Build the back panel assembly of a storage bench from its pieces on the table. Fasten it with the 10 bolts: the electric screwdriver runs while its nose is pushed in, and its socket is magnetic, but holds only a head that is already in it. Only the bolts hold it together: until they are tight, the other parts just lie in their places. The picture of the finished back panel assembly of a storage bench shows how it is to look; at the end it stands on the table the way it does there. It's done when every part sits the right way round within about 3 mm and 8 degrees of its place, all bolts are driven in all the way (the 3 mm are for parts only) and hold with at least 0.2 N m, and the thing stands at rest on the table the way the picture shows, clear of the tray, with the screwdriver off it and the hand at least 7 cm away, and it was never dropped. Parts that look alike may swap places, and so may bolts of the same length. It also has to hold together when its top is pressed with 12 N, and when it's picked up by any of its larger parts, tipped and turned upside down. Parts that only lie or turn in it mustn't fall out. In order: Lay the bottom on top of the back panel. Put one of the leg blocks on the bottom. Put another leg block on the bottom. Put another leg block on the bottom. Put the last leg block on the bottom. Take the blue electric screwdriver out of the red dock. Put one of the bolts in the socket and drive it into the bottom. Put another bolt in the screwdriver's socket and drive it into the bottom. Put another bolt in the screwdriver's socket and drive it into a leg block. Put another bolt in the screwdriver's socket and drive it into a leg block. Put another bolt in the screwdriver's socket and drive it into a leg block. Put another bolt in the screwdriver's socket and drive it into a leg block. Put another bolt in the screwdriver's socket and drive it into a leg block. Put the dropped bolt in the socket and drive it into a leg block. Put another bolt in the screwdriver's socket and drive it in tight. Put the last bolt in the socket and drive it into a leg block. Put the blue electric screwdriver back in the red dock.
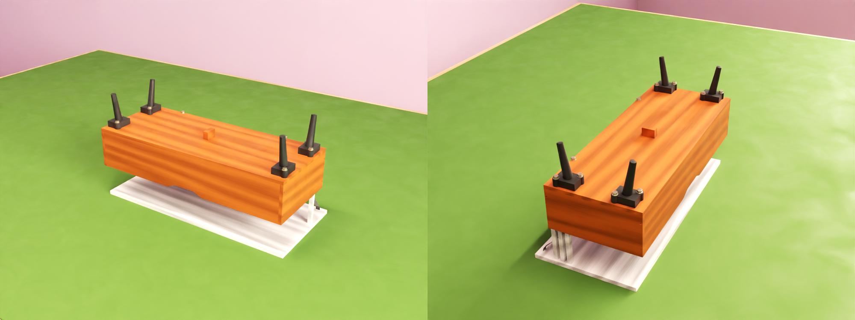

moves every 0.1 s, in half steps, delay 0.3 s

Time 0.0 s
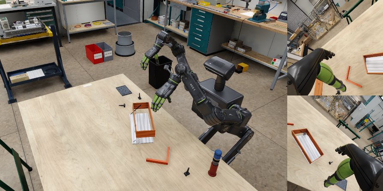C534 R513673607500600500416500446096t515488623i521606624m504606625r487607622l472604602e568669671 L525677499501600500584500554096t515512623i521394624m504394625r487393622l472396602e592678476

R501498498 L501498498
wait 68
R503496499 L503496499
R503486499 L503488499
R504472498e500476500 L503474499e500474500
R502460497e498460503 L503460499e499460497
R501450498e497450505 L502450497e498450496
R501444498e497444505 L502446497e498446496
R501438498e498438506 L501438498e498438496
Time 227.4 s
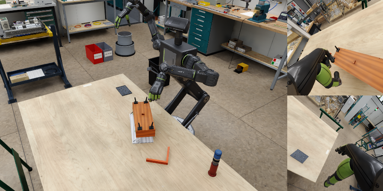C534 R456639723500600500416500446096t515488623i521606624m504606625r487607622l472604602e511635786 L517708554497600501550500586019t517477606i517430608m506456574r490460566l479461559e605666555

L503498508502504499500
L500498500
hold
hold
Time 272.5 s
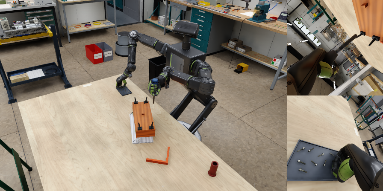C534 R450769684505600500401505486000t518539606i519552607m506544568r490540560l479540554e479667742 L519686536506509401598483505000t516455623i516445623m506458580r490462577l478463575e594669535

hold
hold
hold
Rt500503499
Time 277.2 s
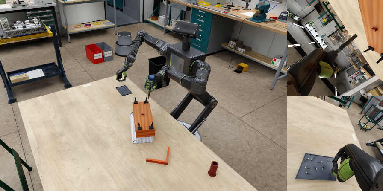C534 R452750681510596472402504480000t517540606i519552608m507545563r490543556l478542551e500681768 L509690554490514401599494489000t516455623i516445623m506458580r490462577l478463575e581671538

R510488482460492492500 L472514562506514510500
R512488477454490490500 L467514569507516512500e447512528
R513492476451490488500 L466516572507518512500
R513494476451490485500 L466516572507518512500
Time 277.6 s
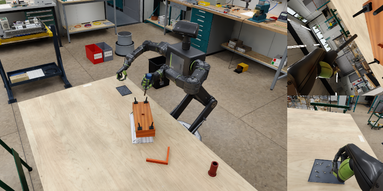C534 R454747677516585450403504475000t518540606i520552608m507545563r490543556l478542551e510700771 L504692565481516403598501481000t516455623i516445623m506458580r490462577l478463575e573672540

R511494472454490486500 L467516569507518512500
R513498467456488485500 L466522567509516511500e453520534
R518500461456484485500 L464520568509516511500
R523502453458482485500 L464520571507518512500
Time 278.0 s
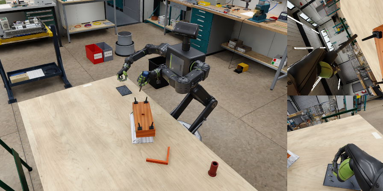C534 R457745669530556423406503465000t518540606i520552608m507545563r490543556l478542551e517714771 L494697583465518408594512467000t516455623i516445623m506458580r490462577l478463575e559678549

R528504446468478486500 L465522570506518510500
R532506436480474491500 L464522568506516510500e462520542
R535508430492472495500e467530445 L463526567506516510500
R535506430499472498500 L466526563508514509500
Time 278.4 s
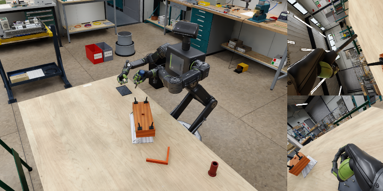C534 R461745660544530415411501454000t518540606i520552608m507545563r490543556l478542551e521730761 L486702597454519413588520458000t516455623i516445623m506458580r490462577l478463575e551681555

R532494436500476500500 L471524553507512508500
R530490449500484500500 L477532540505510504500
R522476470501492502500 L487520524
R515476486 L495514510501502502500
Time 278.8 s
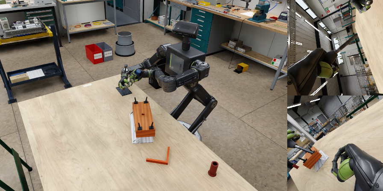C534 R468746645562523425423501436000t518540606i520552608m507545563r490543556l478542551e514738749 L477708612444519420582529450000t516455623i516445623m506458580r490462577l478463575e543685565

R509484495 L500508504
hold
hold
L502496499
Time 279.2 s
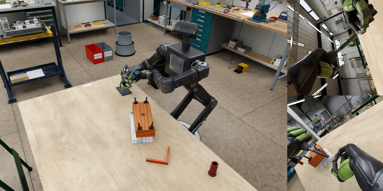C534 R472742640567523429427501432000t518540606i520552608m507545563r490543556l478542551e510739745 L473713617441518422579531447000t516455623i516445623m506458580r490462577l478463575e540690570

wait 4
Rt501503498
hold
hold
hold
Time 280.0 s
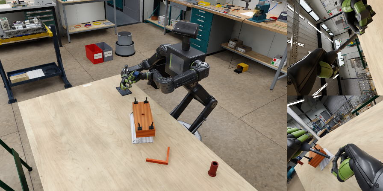C534 R472742640566523429427501432000t518540606i520552608m507545563r490543556l478542551e510739745 L473713617441519422579531447000t516455623i516445623m506458580r490462577l478463575e540691570

hold
hold
hold
hold
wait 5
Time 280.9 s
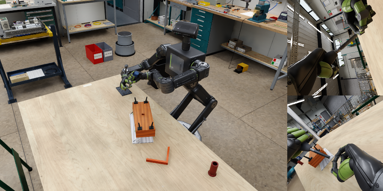C534 R472742640566523429427501432000t518540606i520552607m507545563r490543556l478542551e510739745 L473713617441519422579531447000t516455623i516445623m506458580r490462577l478463575e540691570

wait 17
R502496499
R497494495
R495492491
R498492492
R501492495
hold
hold
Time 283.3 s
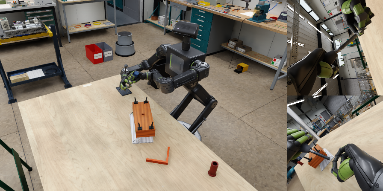C534 R471741639566523429427501432000t518540606i520552607m507545563r490543556l478542551e509739744 L473713617441519422579531447000t516455623i516445623m506458580r490462577l478463575e540691570

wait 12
Lt500489496
hold
hold
Lt501489496
Ri500496498
hold
hold
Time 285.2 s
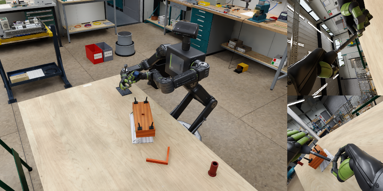C534 R471740638566523429427501432000t518540606i520552607m507545563r490543556l478542551e509739744 L473713617441519422579531447000t516455623i516445623m506458580r490462577l478463574e540691570

hold
Rt501504498
hold
hold
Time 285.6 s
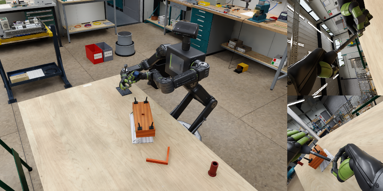C534 R471740638566523429427501432000t518540606i520552608m507545563r490543556l478542551e509739744 L473713617441519422579531447000t516455623i516445623m506458580r490462577l478463574e540691570

hold
hold
Lt502489495
hold
hold
Lt501489496
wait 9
R503496498t501506497i501494496r500500501l500500501
R505494497t501511494i502490493m500500501
R504494495t501513492i502488491
R502494496t502514492m500501500r499500500
R503496498l500500499
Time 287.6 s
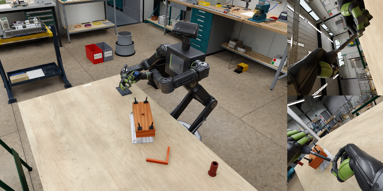C534 R471740638566523429427501432000t519540606i520552607m507545563r490543556l478542551e509739744 L473713617441519422579531447000t516455623i516445623m506458580r490462577l478463574e540691570

R505496497r500500499
Ri502487491 Li502511496
R504494500
R504492500
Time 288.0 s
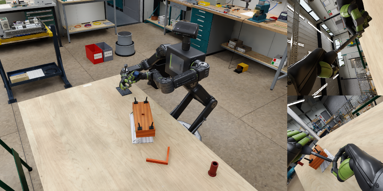C534 R472740637566523429427501432000t519540606i520552608m507545563r490543557l478542551e508739743 L473713617441519422579531447000t516455623i516445623m506458580r490462577l478463574e540691570

R504490500504502502500 Li502512495m500499494
R505490497508502502500m500500499
R505490497509502504500t502513492
R505488497509504504500
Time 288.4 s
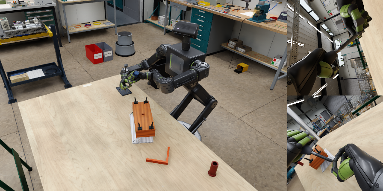C534 R472739637566524429427501432000t518540606i520552608m507545563r490543556l478542551e508738744 L473713617440519422579531447000t516455623i517445624m506458580r490462577l478463574e540691570

R507486496509504504500
R509486495508502502500
R509486495 Lt502489495
R506486494
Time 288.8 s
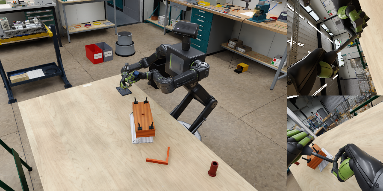C534 R472738637564530429425504434000t517540606i520552608m507545562r490543556l478542551e506735746 L473713616440519422579531447000t516455623i516445624m506458579r490462577l478463574e540691569

R506488494e496492500
R507488496
hold
hold
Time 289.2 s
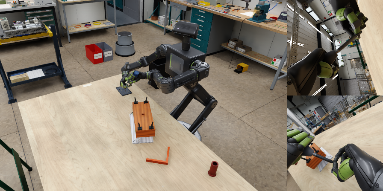C534 R472737637563533430424506435000t517541606i519552608m507545562r490543556l478542551e504733747 L473713616440520422579531447000t516455623i516445624m506458579r490462577l478463574e540690569

hold
hold
hold
R507492496t503512493
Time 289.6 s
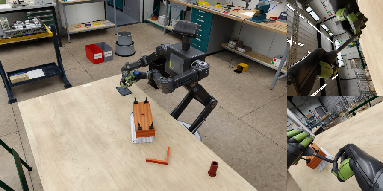C534 R472737637563533430424506435000t517541606i519553608m507545562r490543556l478542551e504732748 L473713616440520423579531447000t516455623i516445624m506458579r490462577l478463574e541690569

Ri503486489 Lt501489496
hold
hold
hold
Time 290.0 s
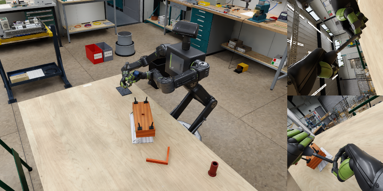C534 R472737637563533430424506435000t517541606i519553608m507545562r490543556l478542551e504732748 L473713616440520423579531447000t516455623i516445624m506458579r490462577l478463574e541690569

R505490497t503511493i503487490
Rt503510494i503488491m500500501
Rt502510494i502491495l501500501
Rr500500501
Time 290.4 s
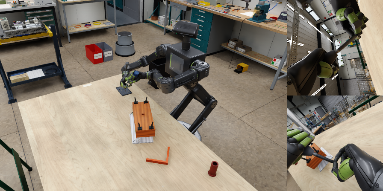C534 R473737637563533430424506435000t517541606i519552608m507545562r490543556l478542551e504732748 L473713616440520423579531447000t516455623i516445624m506458579r490462577l478463574e541690569

Rt502509494m500499501
Rt502508496i502492496m500499502
Ri501493496r500500501l500499501
Rt501507496m500500502r500499501 L502502503500498500500
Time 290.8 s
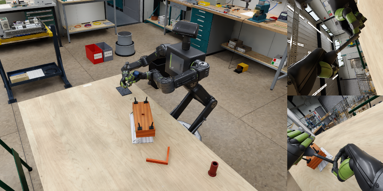C534 R472737637563532430424506435000t517541606i519551607m507545563r490543557l478542552e504732748 L473713616440519422579531447000t516455623i516445624m506458579r490462577l478463574e541690569

Ri501494496m500500502r500499502l500499502
Ri498495497 L502498503t502489496i502511496
Ri498495497l501500501
Rt502507496i501493496
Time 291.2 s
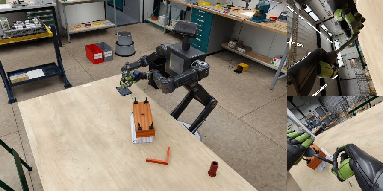C534 R472736637563532429424506435000t518542606i523549607m507544565r490542558l478541552e504731748 L473714616440520422579529447000t516455623i516445624m506458579r490462577l478463574e541690569

hold
Rt503509495i502492495
Rr500500499 Li502511495
Ri502491494m500500499l500500499 Lt501489496
Rt503510494
Ri502490494
Rt503511493i502490493m500500499r499501499
Ri502489493
Rl500501499
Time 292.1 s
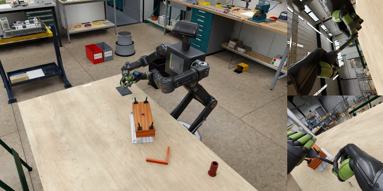C534 R473736636563532430424506435000t516542606i520550607m507544565r490542558l478541553e504731748 L473714616441519422579529447000t516456623i517446624m506458579r490462577l478463574e540690570

Rt503512493m500500499r500500499
hold
Rt503511493i502490493
Rt503510494i502491494
Rm500500501
Ri502491494r500500501l501499501
Li502511496
hold
hold
Li501512495
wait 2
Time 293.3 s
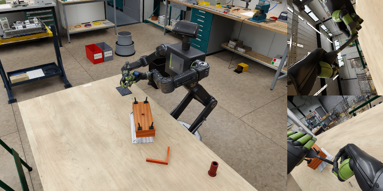C534 R473736636563532430424506435000t516542606i519550608m507544565r490542558l479541553e504731748 L473714616441519422579529447000t516456623i517446624m506458579r490462577l478463574e540690570

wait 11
Lt500489496
hold
hold
hold
hold
hold
hold
hold
hold
hold
R505502497 Li502513494
R504508500
R501512502
R499512503 Li502512495
R501510502
R504506502t502505496i501497496m500500502r500500502l501500502 Lt501488495
R502500503t502497499i500504499m500499505l500499504 L505492497
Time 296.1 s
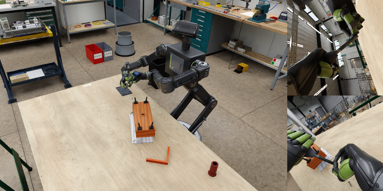C534 R472737637563532430424506435000t516542606i519550608m507544565r490542558l479541553e504732748 L473714616441519422579529447000t515457624i517447623m506458579r490462577l478463574e540690570

R491492512t502493500i499509500m500498505r500498506l501498504 L511478491
R481490523502498503500t501492501m499500507l501498503 L517460478i502513494
R477492531508490509500r500499504l500499503 L522448456501498497500
R477494535514482515500m500500502r500500502 L524444436499494494500
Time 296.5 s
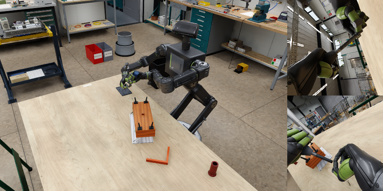C534 R472739638563532430425506435000t517541605i520552606m507543568r490542560l479540555e505732748 L474712616441519422579530447000t516456623i517446624m506458579r490462577l478463574e541690569

R480496536519478519500m500500501r500500502 L520448422497492490500t501488496e546456444
R485500533518474522500m500500501l500501501e468472494 L517454412495492489500
R488504531518472526500 L515462409495492489500e560460445
R493508530518472526500 L515472409495490489500
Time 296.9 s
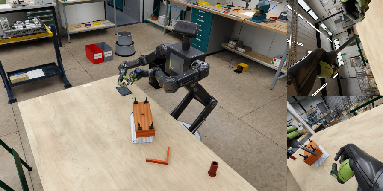C534 R466738645566543438430505428002t517535606i519559608m506543573r490540565l479538559e500726748 L478702605443520420582527449000t516456623i517447623m506458579r490462577l478463574e549682558

R491502531517472527500 L512466408494490490500
R492508529515472528500 L511478407494490487500e563472462
R493506527513472529500 L507482404495490489500
R495506526511474530500 L507484404495490489500
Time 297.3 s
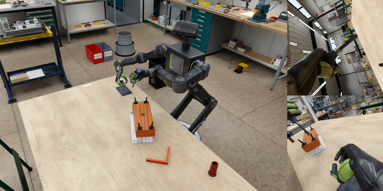C534 R464740652567560457444504417002t517534606i519560608m506543574r490540566l479539559e495723747 L480695587450520416586519453000t515457624i517447623m506458579r490462577l478463574e559676549

R495508526510474532500 L507484404493490488500e555484476
R494510525509472530500 L507488404493490488500
R494510525507472531500 L507492404493490488500
R494512525505472532500 L507496404494490487500e541490487
